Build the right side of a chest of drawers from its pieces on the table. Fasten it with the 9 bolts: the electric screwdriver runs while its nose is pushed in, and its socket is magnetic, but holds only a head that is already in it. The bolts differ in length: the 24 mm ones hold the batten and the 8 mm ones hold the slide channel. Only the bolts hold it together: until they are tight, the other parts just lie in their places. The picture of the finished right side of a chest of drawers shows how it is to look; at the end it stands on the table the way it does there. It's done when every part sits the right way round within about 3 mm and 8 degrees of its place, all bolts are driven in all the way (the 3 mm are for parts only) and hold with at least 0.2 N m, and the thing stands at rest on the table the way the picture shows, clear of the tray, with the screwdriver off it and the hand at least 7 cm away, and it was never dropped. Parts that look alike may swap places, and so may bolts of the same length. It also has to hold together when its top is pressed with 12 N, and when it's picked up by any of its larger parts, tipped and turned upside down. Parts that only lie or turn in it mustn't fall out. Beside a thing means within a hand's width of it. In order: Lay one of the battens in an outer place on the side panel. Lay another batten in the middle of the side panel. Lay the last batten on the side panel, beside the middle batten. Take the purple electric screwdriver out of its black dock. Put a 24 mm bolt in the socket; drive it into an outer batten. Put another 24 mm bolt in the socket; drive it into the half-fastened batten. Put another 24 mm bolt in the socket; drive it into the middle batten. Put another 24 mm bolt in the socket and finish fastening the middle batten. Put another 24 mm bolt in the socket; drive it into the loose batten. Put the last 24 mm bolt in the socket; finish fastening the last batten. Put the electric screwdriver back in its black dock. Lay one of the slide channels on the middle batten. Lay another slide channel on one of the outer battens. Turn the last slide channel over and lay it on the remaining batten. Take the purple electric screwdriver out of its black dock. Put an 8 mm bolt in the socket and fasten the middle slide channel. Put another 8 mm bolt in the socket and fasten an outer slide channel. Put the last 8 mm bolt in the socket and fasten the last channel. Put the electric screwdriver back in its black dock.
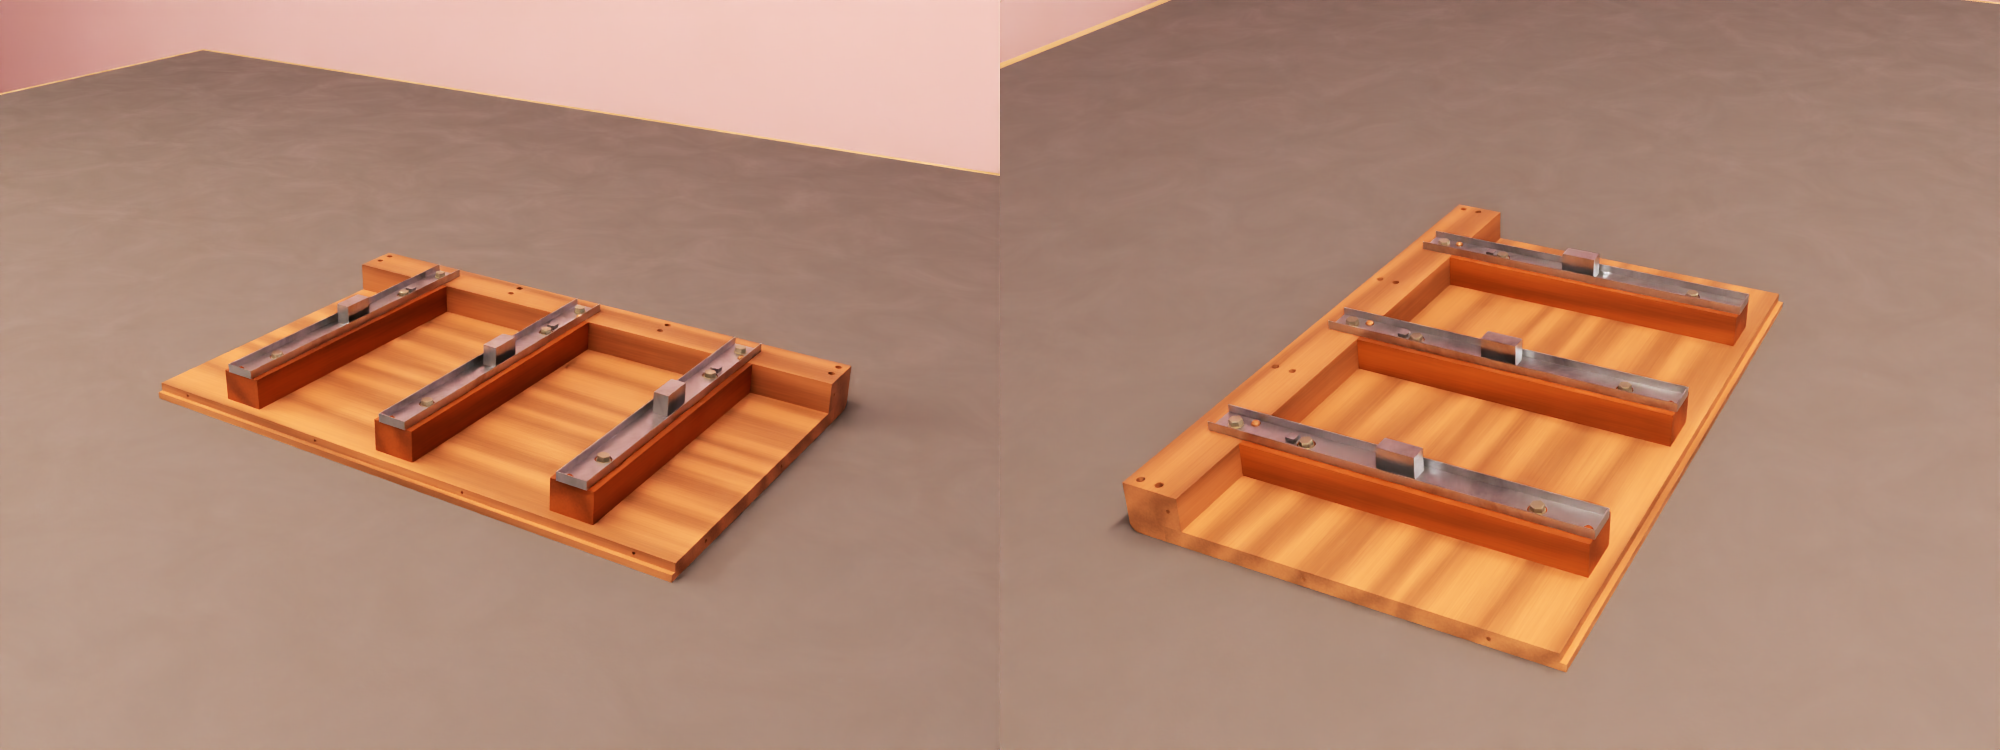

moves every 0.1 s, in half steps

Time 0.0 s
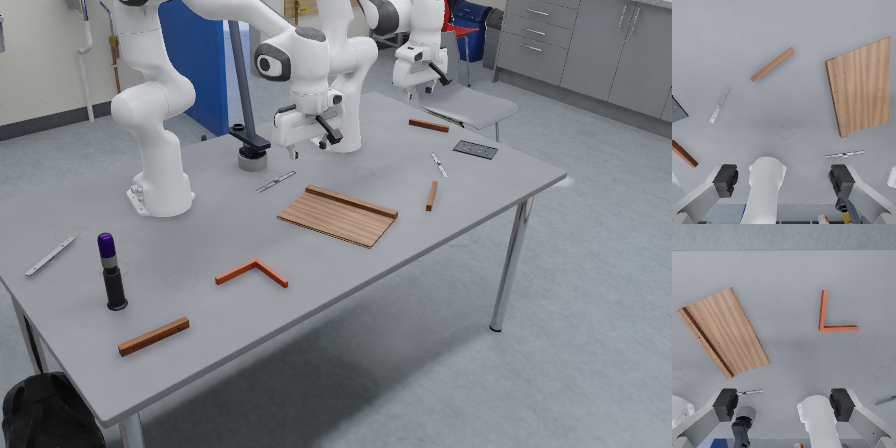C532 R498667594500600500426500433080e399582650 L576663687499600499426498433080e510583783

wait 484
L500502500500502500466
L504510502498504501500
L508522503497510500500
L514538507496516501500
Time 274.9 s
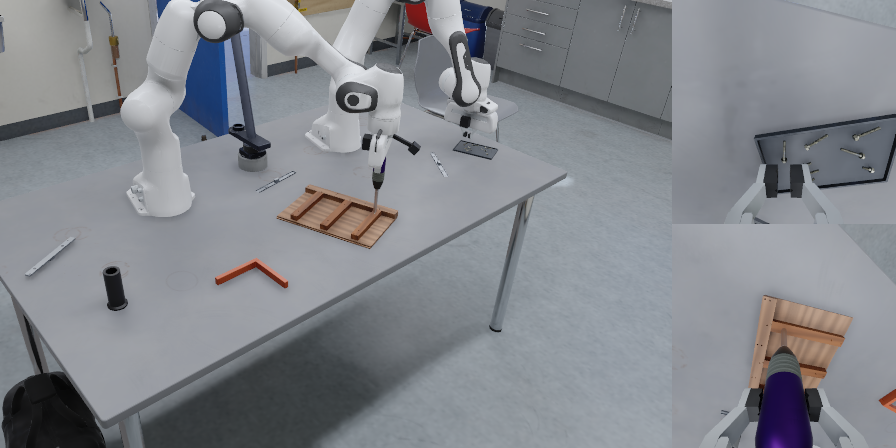C532 R547701644498600500477500403035e440599648 L641738786502600499580498440010e573598770

hold
hold
hold
R497514500
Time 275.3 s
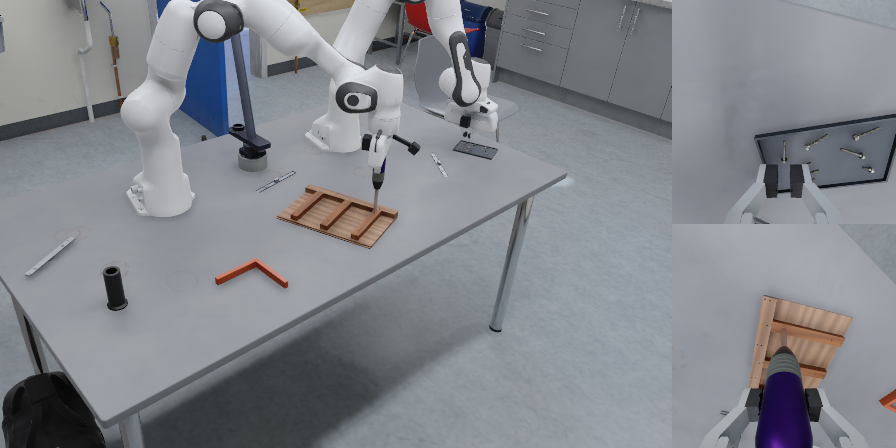C532 R546701644498600500477500403035e440599648 L641738786502600499580498440010e573598770

hold
hold
R498514501
hold
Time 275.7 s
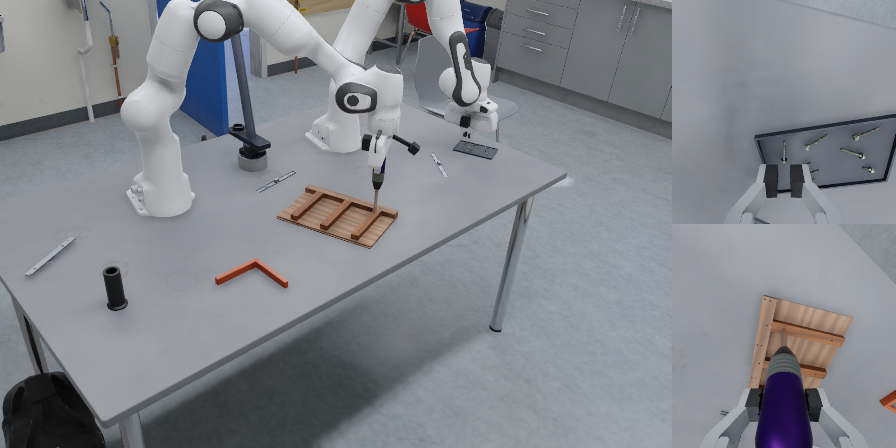C532 R546701644498600500477500403035e440599648 L641738786502600499580498440010e573598770

hold
R497514500
hold
R499514498
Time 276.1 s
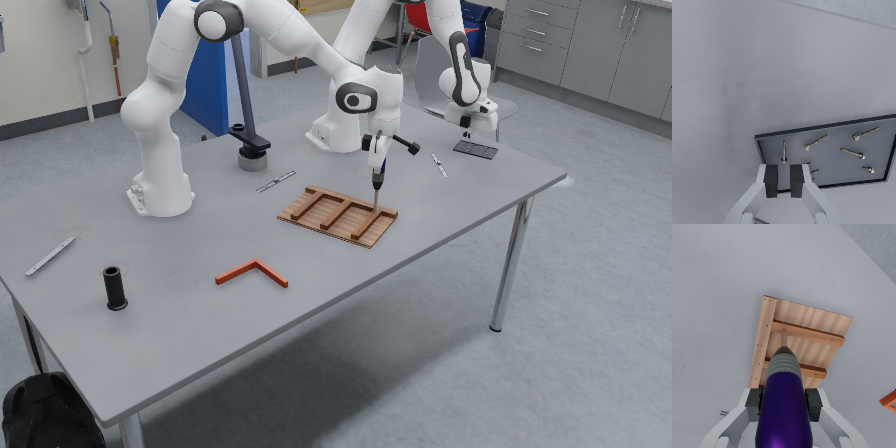C532 R546701645498600500477499403035e440599648 L641738786502600499580498440010e573598770

hold
R497514500
R497514500
hold
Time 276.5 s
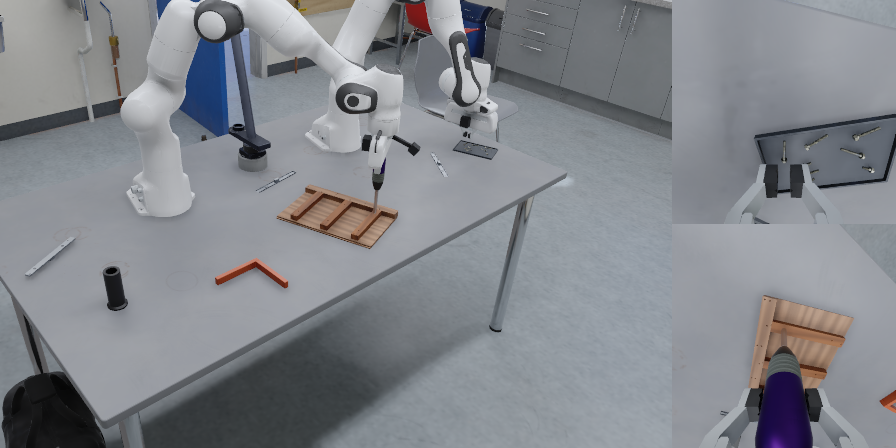C532 R546702644498600500477500403035e440599648 L641738786502600499580498440010e573598770

hold
hold
R497514500
hold
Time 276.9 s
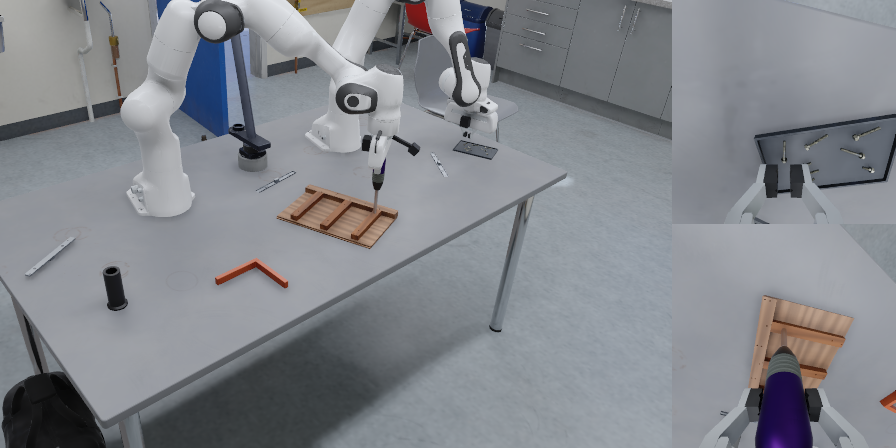C532 R547702644498600500477500403035e441599648 L641738786502600499580498440010e573598770

hold
hold
R498514501
hold
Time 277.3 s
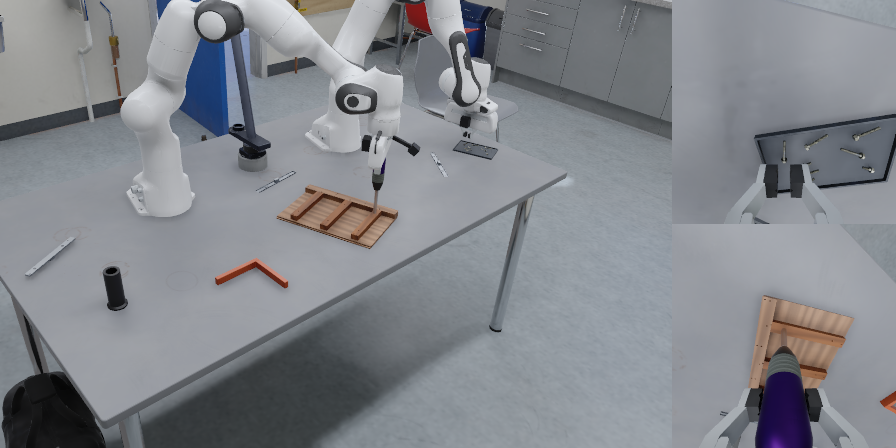C532 R546702644498600500477500403035e441599648 L641738786502600499580498440010e573598770

hold
R497514500
hold
hold
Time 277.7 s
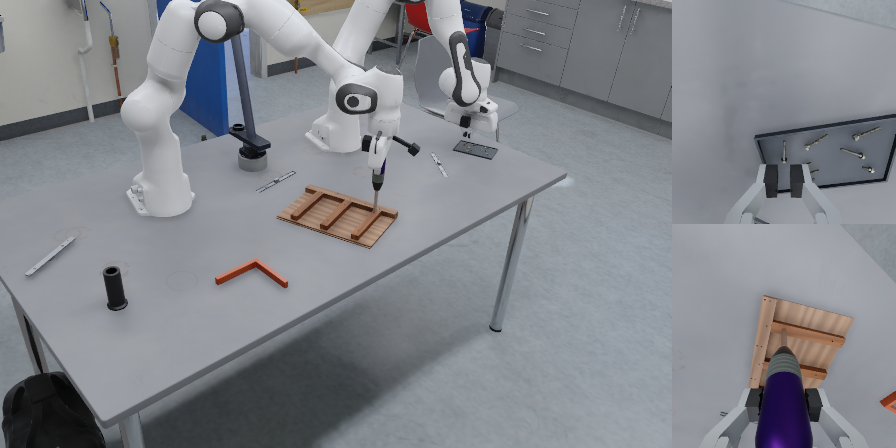C532 R546702645498600500477499403035e441600648 L641738786502600499580498440010e573598770

hold
hold
hold
R499514498
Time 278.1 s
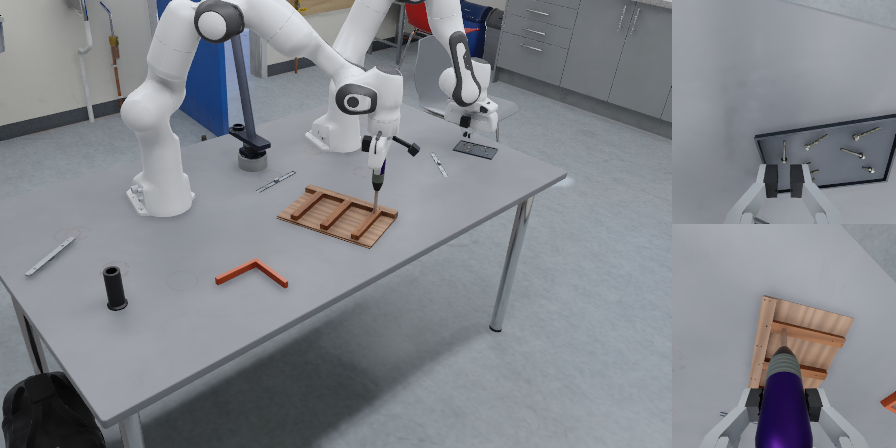C532 R546702645498600500477500403035e441600648 L641738786502600499580498440010e573598770

hold
hold
hold
R498514501
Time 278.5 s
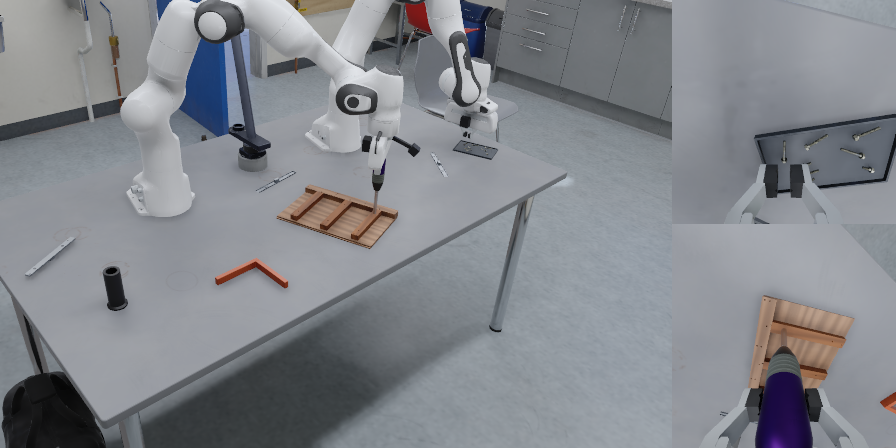C532 R547702644498600500477500403035e441600648 L641738786502600499580498440010e573598770

hold
hold
R497514500
hold
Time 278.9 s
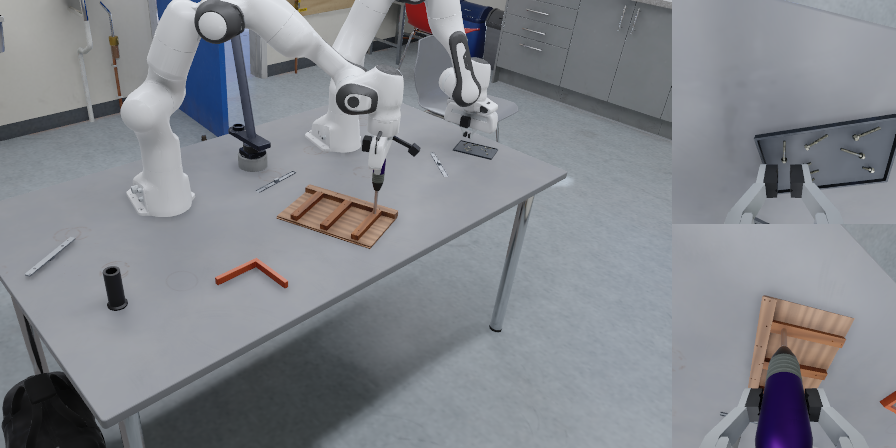C532 R547702645498600500477499403035e441600648 L641738786502600499580498440010e573598770

hold
Re502506475
hold
hold
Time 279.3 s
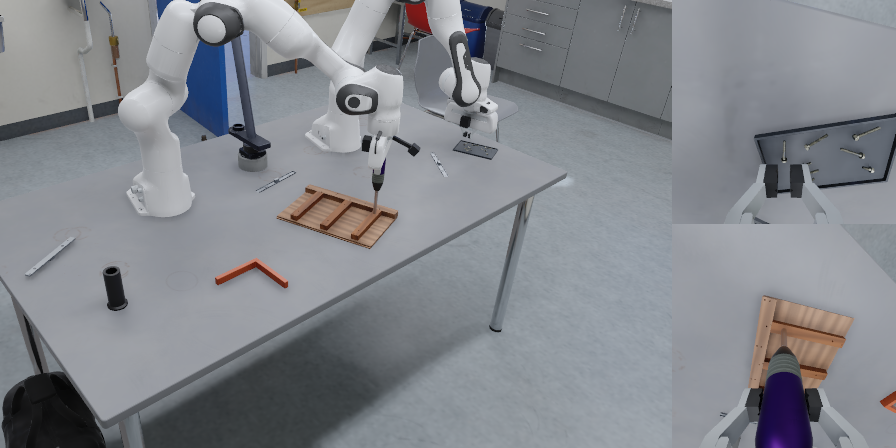C532 R547702645498600500477499403035e441600645 L641738786502600499580498440010e573598770

L500500500
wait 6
R498512501
R498506501
R497502500
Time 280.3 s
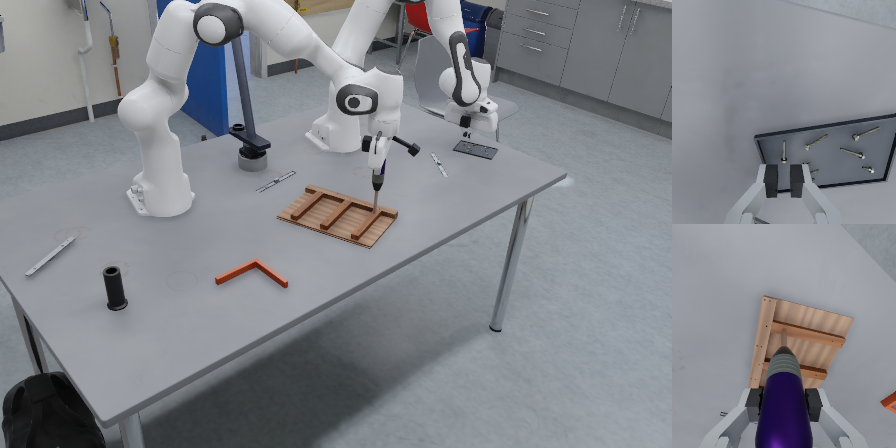C532 R547702645498600500477500403035e440600645 L641738786502600499580498440010e573598770

R497500500
R496502498500500497500
R492502497503500495500
R486504493505500490500
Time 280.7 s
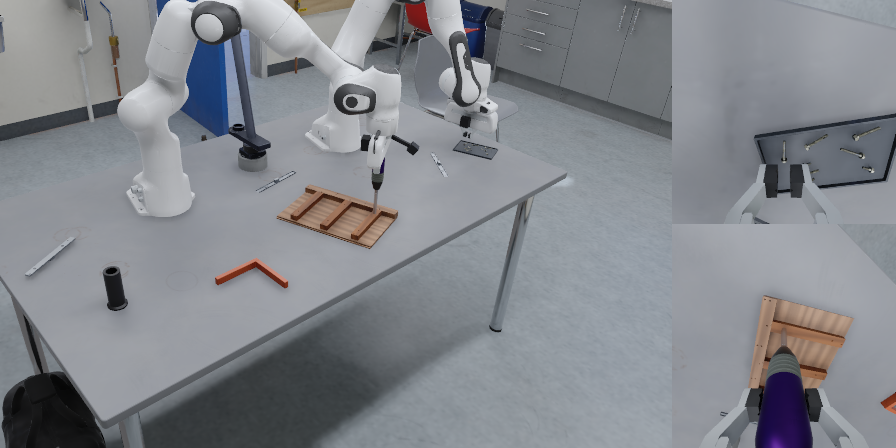C532 R546701644500600501477501403035e439599644 L641738786502600499580498440010e573598770

R479504491508500485500
R474504488508500482500
R473506487510500481500
R473508487511500482500
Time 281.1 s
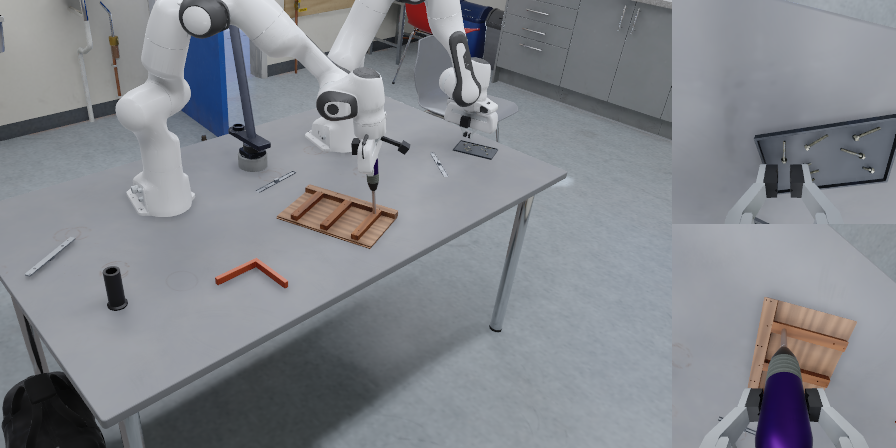C532 R541702642514599507478510403035e433594643 L641738786502600499580498440010e573598770

R470508486511500482500
R471510488510500484500
R474510488508500485500
R481510490506500489500
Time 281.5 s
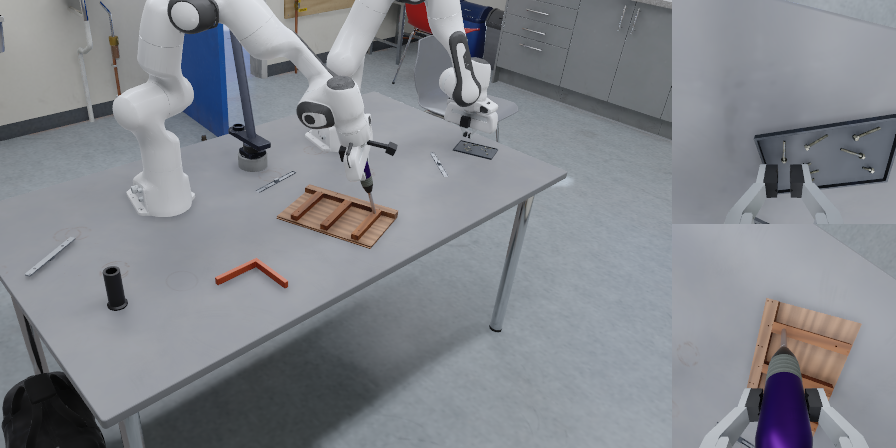C532 R535703639528595515480521404035e427592642 L641738786502600499580498440010e573598770

R486508493503500495500
R490504495502500499500
R492498497
R490488495
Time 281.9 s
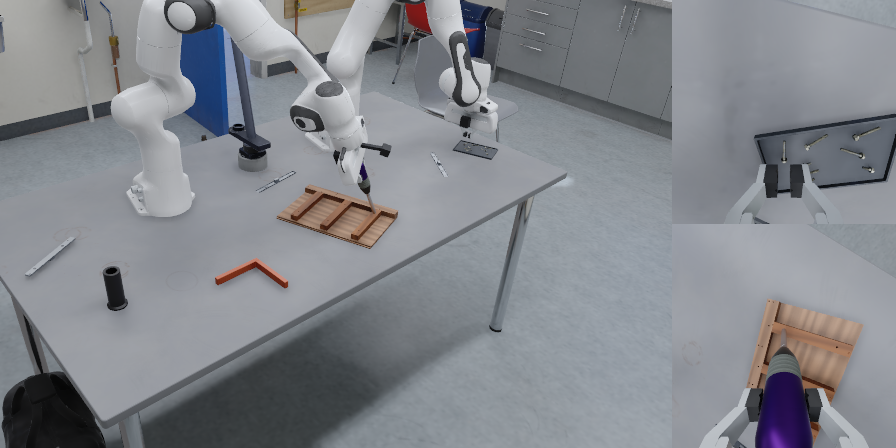C532 R533704637533593518481525405035e426591640 L641738786502600499580498440010e573598770

R488472495498500504500
R488460492
R489462494
R492472494
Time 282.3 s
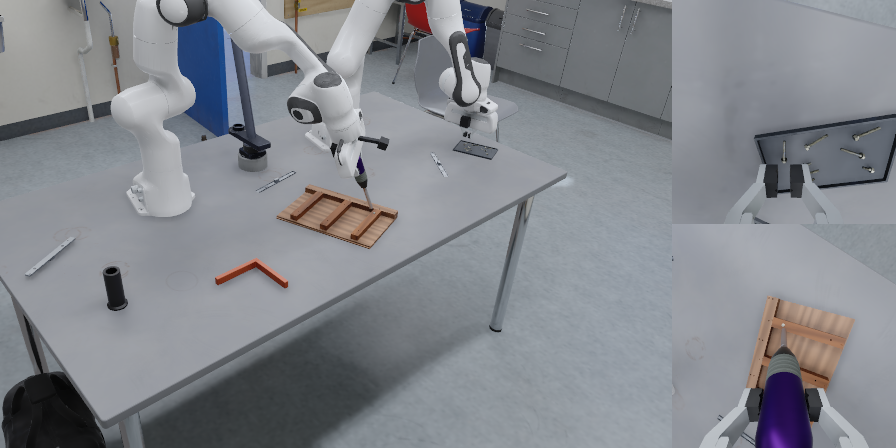C532 R531697636532593517481524405035e421588644 L641738786502600499580498440010e573598770

hold
R499494498
R498498501
hold
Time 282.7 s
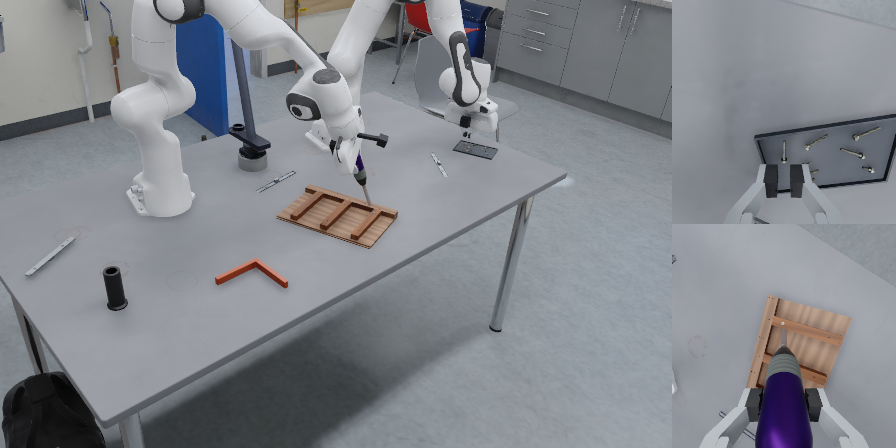C532 R530696636531593517481524405035e420588644 L641738786502600499580498440010e573598770

hold
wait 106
L500502500
L499506498
L499514498498502501500
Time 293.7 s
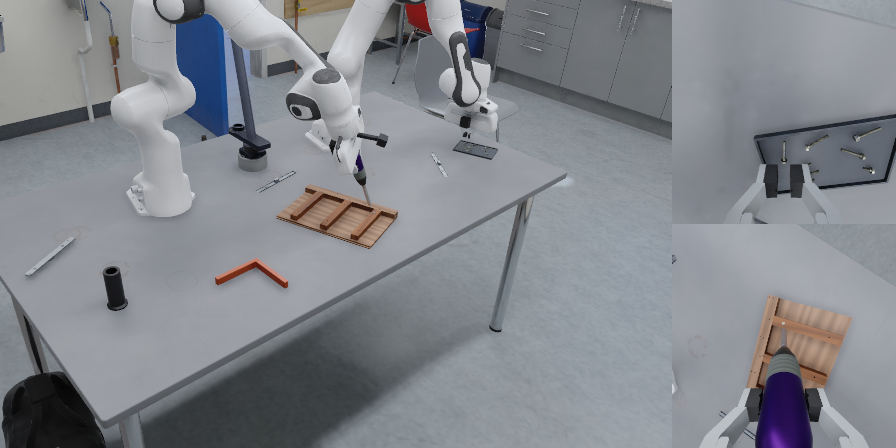C532 R530696636531593517481524405035e420588644 L641739786502600499580498440010e573598770

L499520498
L499522498500502500500
L499520498
L500518500
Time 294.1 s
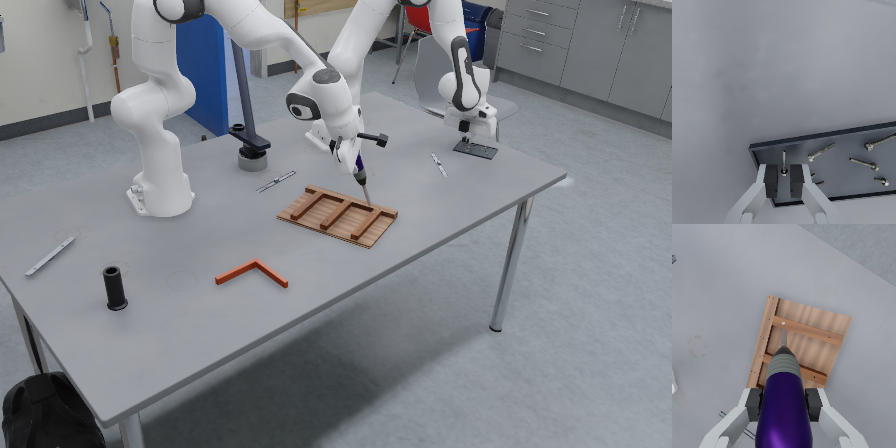C532 R530696636531593517481524405035e420588644 L641742785501600499579498439010e576601770

L501516502
L500512500
L500506500500500500497
L500504500500500500497
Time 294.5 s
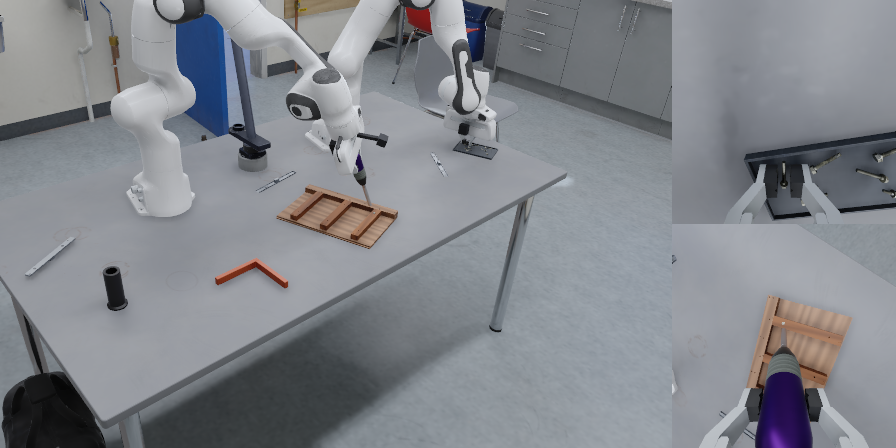C532 R530696636531593517481524405035e420588644 L641745785502600499579498439010e578602770

L500502500
L499502498500500500497
hold
hold
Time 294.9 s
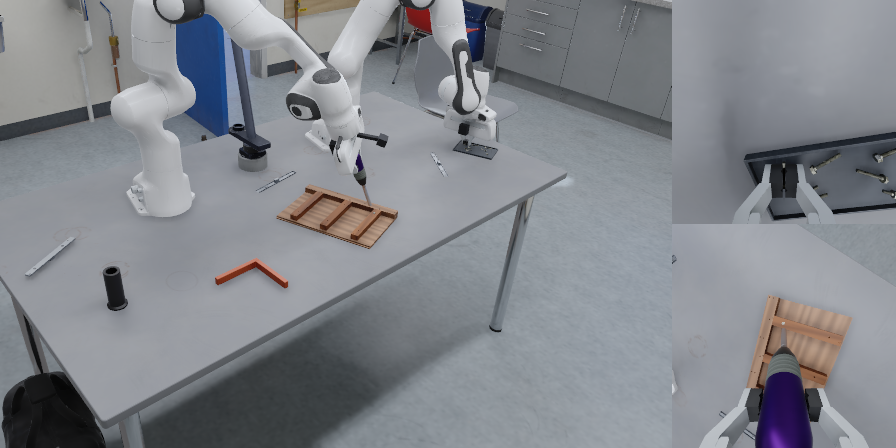C532 R530696636531593517481524405035e420588644 L641745785502600499579498439002e578602770

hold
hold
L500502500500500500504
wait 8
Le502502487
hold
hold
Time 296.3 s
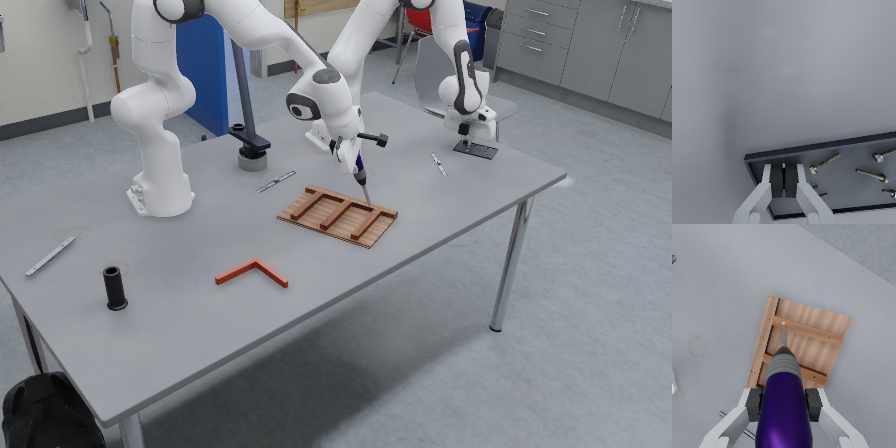C532 R530696636531593517481524405035e420588644 L641745785502600499579498439002e578603769

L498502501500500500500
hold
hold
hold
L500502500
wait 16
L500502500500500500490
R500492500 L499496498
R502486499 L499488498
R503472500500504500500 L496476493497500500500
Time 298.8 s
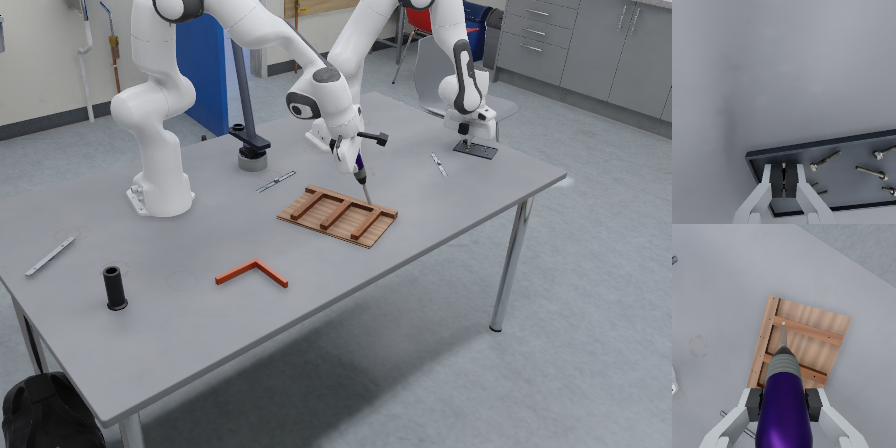C532 R530695636531593517481524405035e419587645 L641744785502600499579498439002e577602769

R503462503501506504500 L494464487496500501500
R504450507499510508500 L486454475493500501500
R505446509499514511500 L479450463490498504500
R508442512499520514500 L467448444484498506500
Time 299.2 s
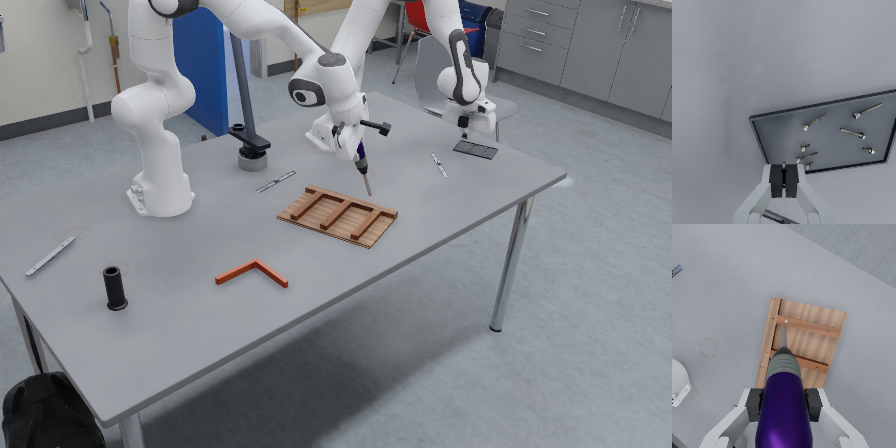C532 R531686637528595515473522406035e415586648 L638736780501600494579495439002e569596769

R510442515499526520500 L459448425480498507500
R513444518498530523500 L454448413477498507500
R512444516497530521500 L451448410475500508500
R512444516496530520500 L449450407474502509500
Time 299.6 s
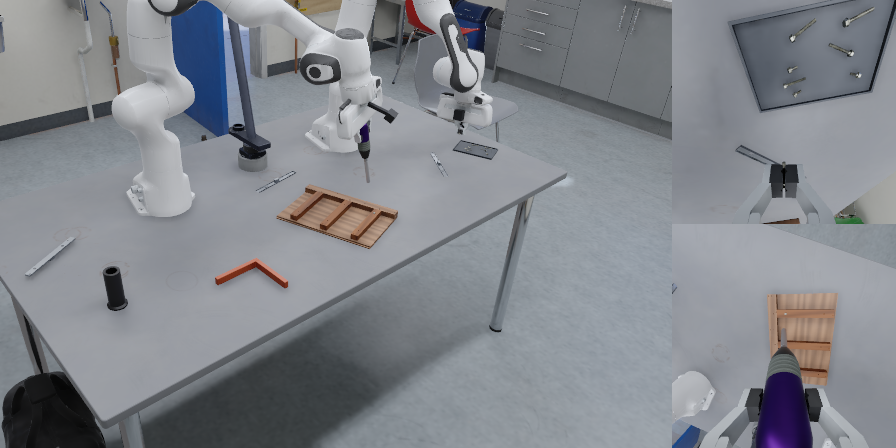C532 R533674641515598509451515414035e414585649 L628725764497598478581490442002e555588770

R511444519496530520500 L447456405474504509500
R510452518494528518500 L446464404475504511500
R510464515495524515500 L448472403476506512500
R509476513495520512500 L448482403476508515500
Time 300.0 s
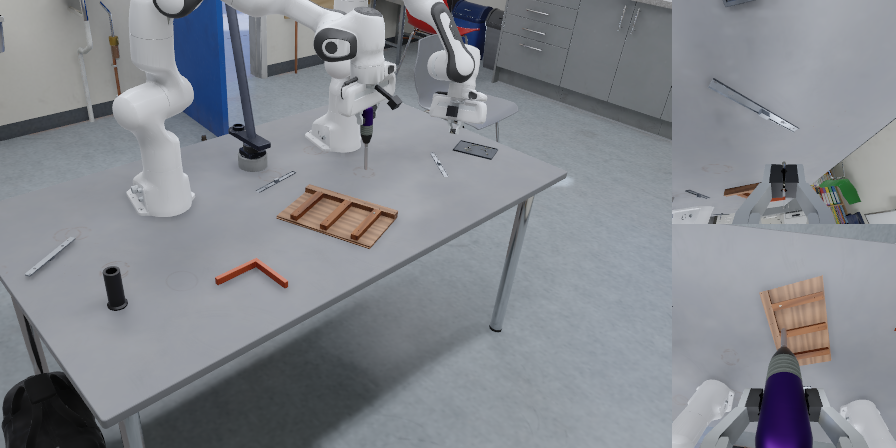C532 R536664645504600503433505426035e417586649 L617717744490592462580485442002e545584770

R508486509497516508500 L450490406478510514500
R505496506500508506500 L449494404479510515500
R503502503500504503500 L446496401479510518500
R501504502 L442498402477510520500
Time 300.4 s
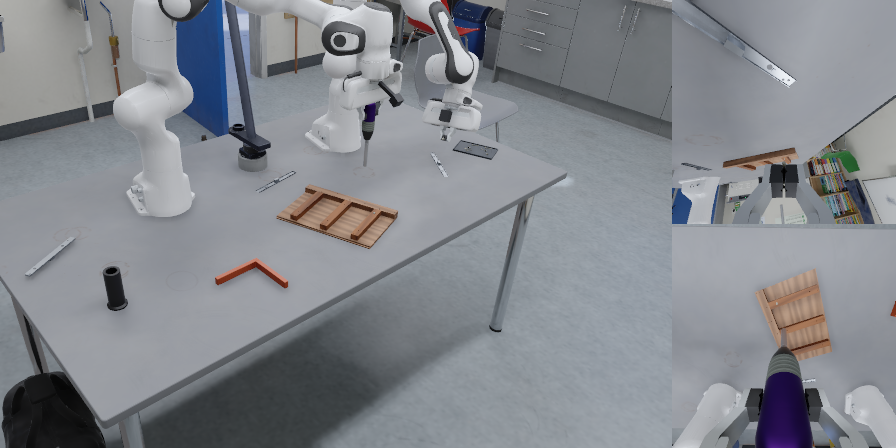C532 R537663646499600501427500432035e420587648 L608716726479585452578485439002e544584767

L435498406479510521500
L426498411479510521500
L420498416480510523500
L418500423481508521500
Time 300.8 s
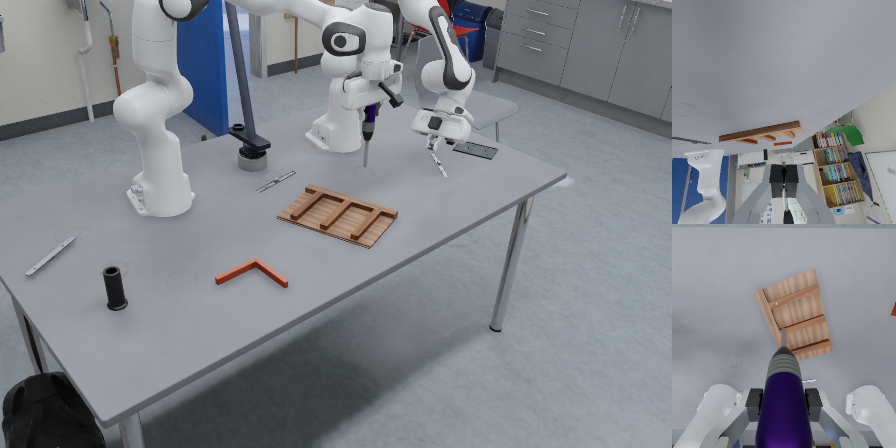C532 R537663646499600501427500432035e420587648 L594715707464573442575486436002e545585763

L418502426483508523500
L416500424483508523500
L416498422481510524500
L417494419480508525500
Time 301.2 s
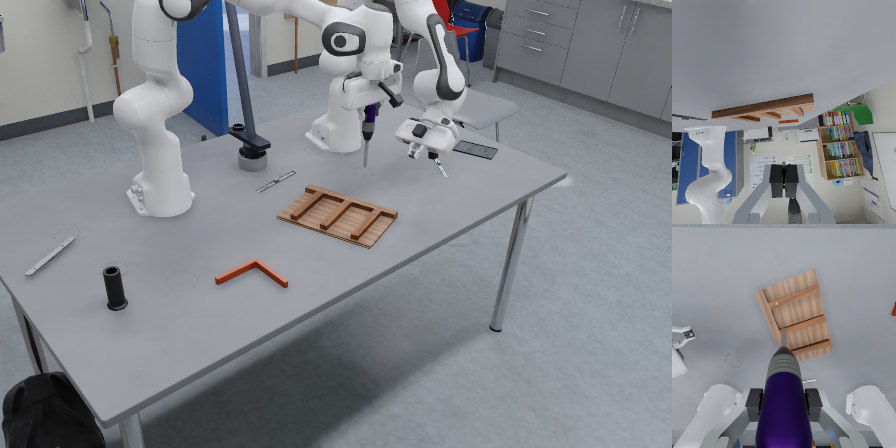C532 R537663646499600501427500432035e420587648 L575715689448557436573491432002e547587757

L421496420480508525500
L427494418481506527500
L427494415481506527500
L424492412479506528500
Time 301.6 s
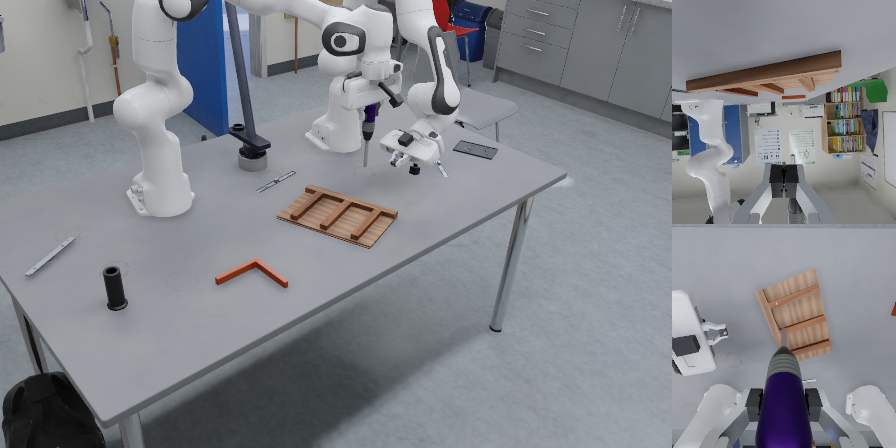C532 R537663646499600501427500432035e420587648 L559714672436537433570495429002e553591749

L423494411479504528500
L427496418482502528500
L433496428486502523500
L443496441489500518500
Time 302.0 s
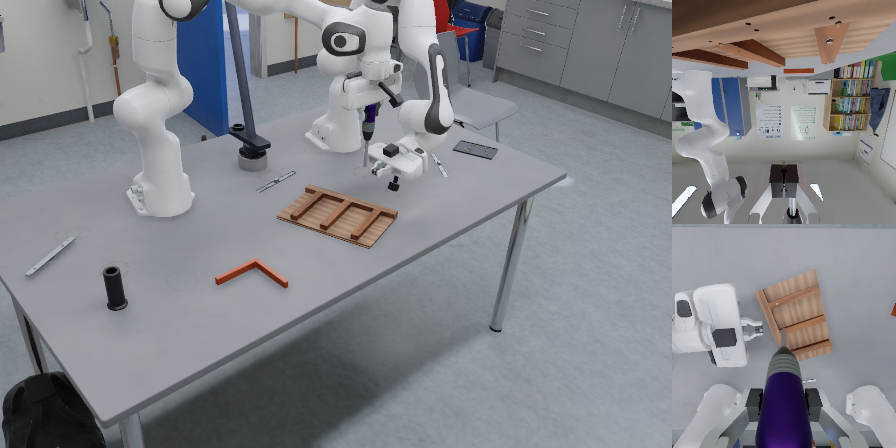C532 R537663646499600501427500432035e420587648 L545713657429518432569499428002e559598740

L453498448492500512500
L466500463495500510500
L482502479
L492502491
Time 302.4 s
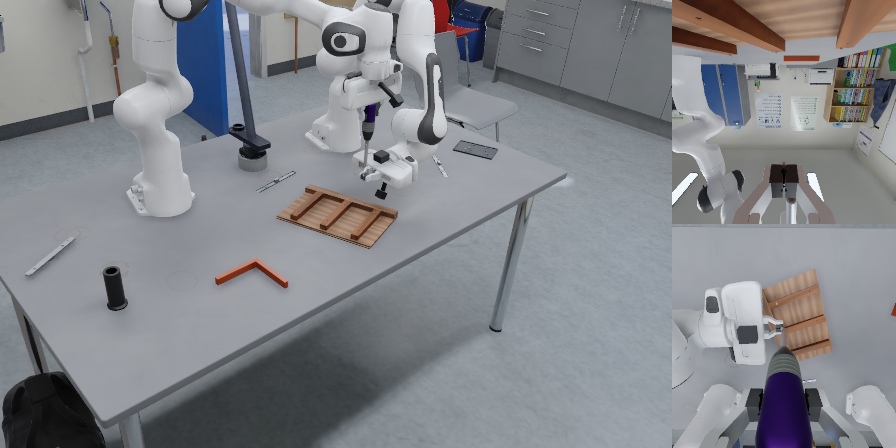C532 R537663646499600501427500432035e420587648 L536713648428508432569501427002e560602735

hold
hold
hold
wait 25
R500502500
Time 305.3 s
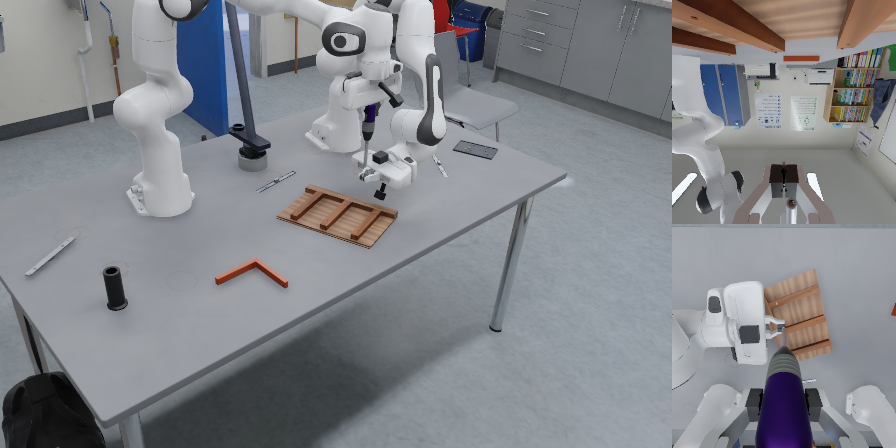C532 R537663646499600501427500432035e420587648 L536713647428508432569501427002e560602735

R500506503
R497512505500498500500
R495516507
R495518507
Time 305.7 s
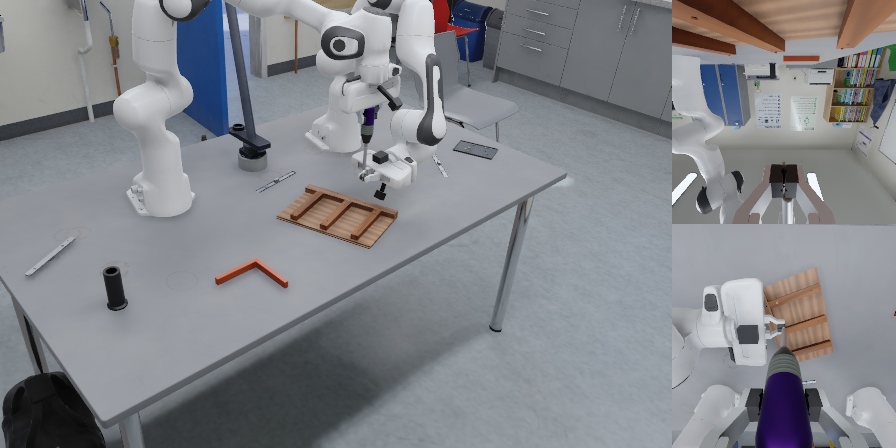C532 R537666647499600501427500431035e420587648 L536713647428508432569501427002e560602735

R497518505
R497514503
R498510501
R500506500
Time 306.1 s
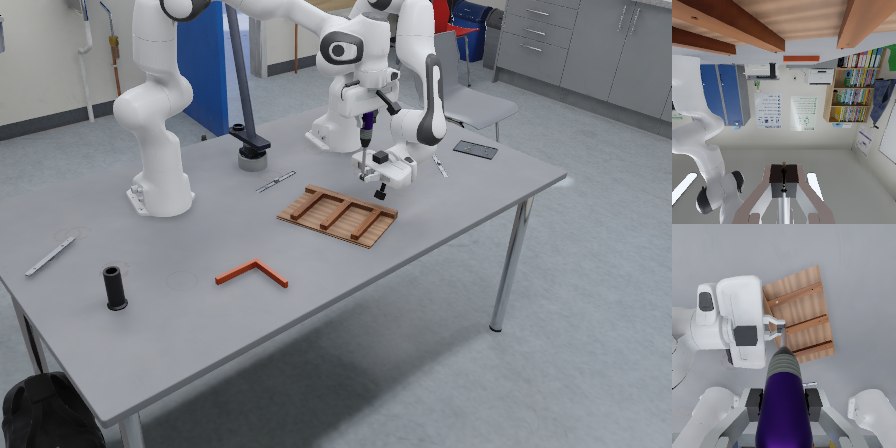C532 R536670648499600501427500431035e420588648 L536713647428508432569501427002e560602735

R500504500500498500500
R500500500500490500500
R500498500500482500500
R500498500500490500500
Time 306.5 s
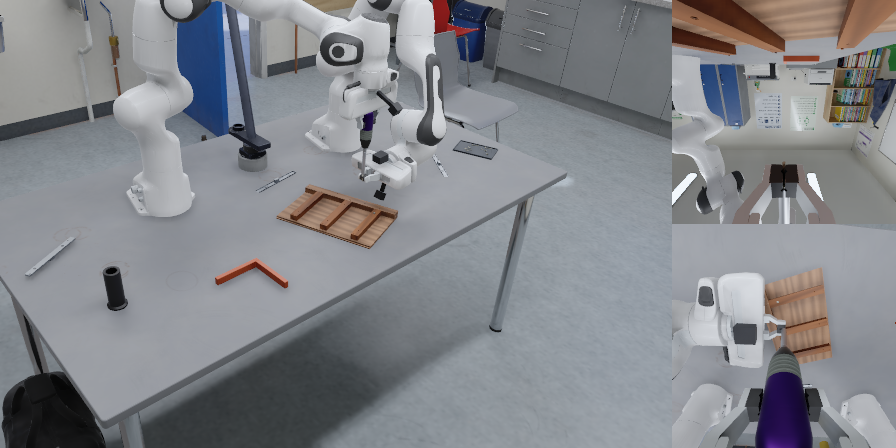C532 R536670648499600501433500426035e421588648 L536713647428509432569501427002e560602735

R500498500500510500500
R500498500500526500500
R500498500500528500500
R500498500500520500500
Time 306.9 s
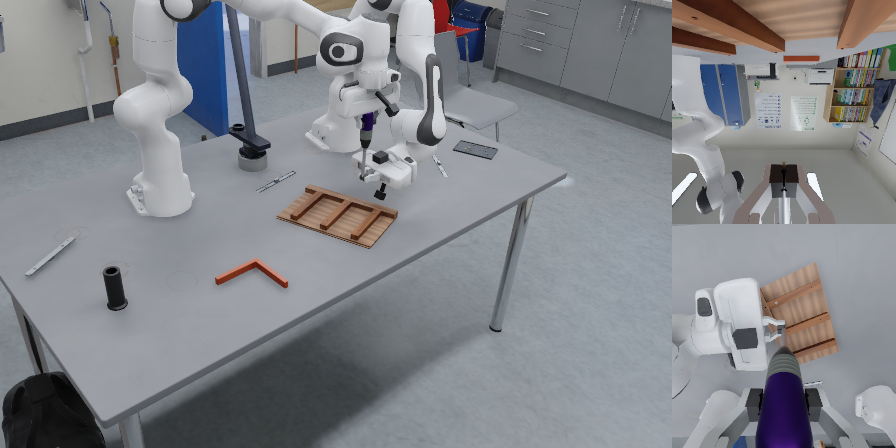C532 R536670648499600501422500438035e421588648 L536713647428508432569501427002e560602735

hold
hold
hold
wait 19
L500500500500500500514
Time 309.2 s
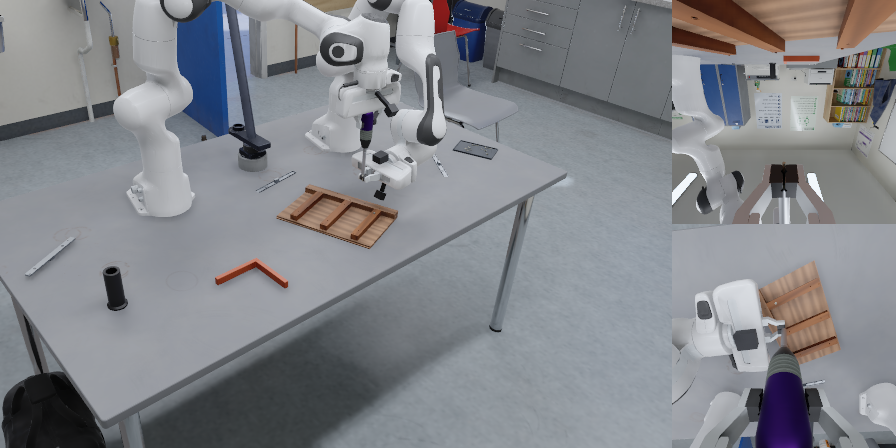C532 R536670648499600501421500439035e421588648 L536713647428508432569501427002e560602735

L500500500500500500508
hold
hold
hold
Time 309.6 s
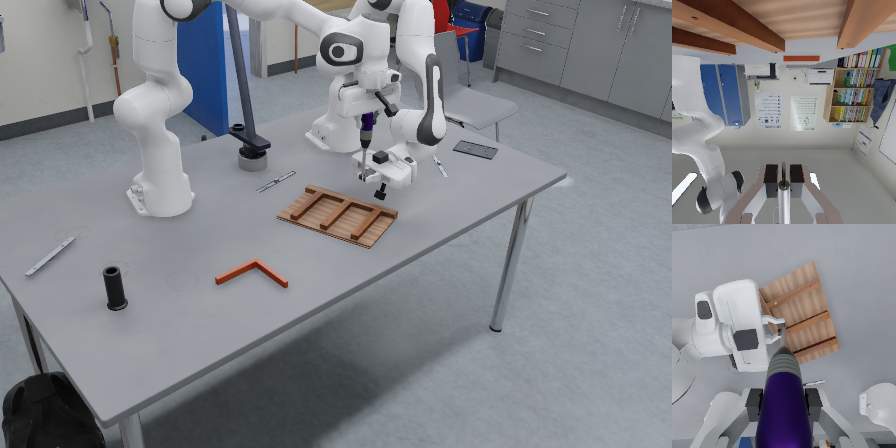C532 R536670648499600501421500439035e421588648 L536713647428508432569501427010e560602735

hold
L503500500
L507500505
R502496499 L516500513
R502494499 L524502522499500498500
